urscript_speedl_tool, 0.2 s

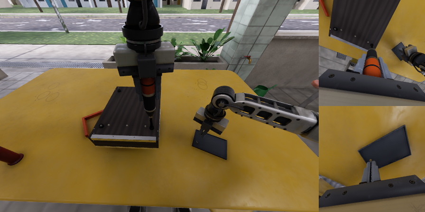R 194 431 251, -5 100 -5, 77 1 -64, 2. L -29 182 224, 0 100 1, 99 0 16, 34. Base. Head 0 45. Camera 482, 0 71 71, 100 0 0

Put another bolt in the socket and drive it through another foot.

speedl(in_tool([-0.015, -0.017, -0.107, -0.01, 0.23, -0.62]), a=5) # right
rq_move(255) # right
speedl(in_tool([-0.001, 0.005, 0.007, 0.00, 0.00, 0.00]), a=5) # left
rq_move(200) # left
set_base([0.000, 0.000, 0.00])
set_head([0.00, 0.00])
